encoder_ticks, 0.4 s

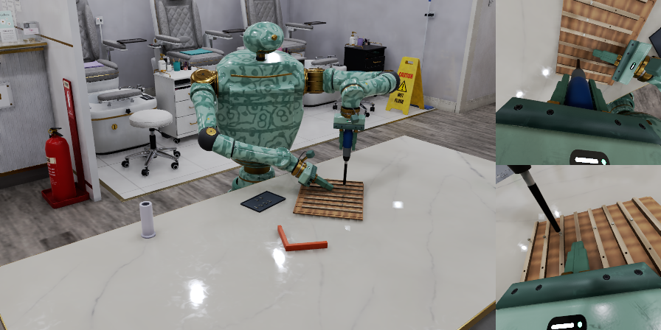R joints 74 3 -97 81 -155 24 29, 492 215 31, 29 83 -48, 94 -33 1, 0. L joints 112 59 -94 112 133 -112 71, 475 278 187, 0 0 -100, -33 -94 0, 34. Torso joints 237. Base. Camera 2152 -286 816, -92 10 -38, 11 99 0
2886,2086,949,2975,281,2315,2382,0,3320,2715,976,3324,3558,773,2853,34,237,0,0,2048

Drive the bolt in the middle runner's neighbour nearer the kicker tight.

2889,2080,936,2962,294,2318,2380,0,3318,2714,976,3321,3557,774,2850,0,237,0,0,2048
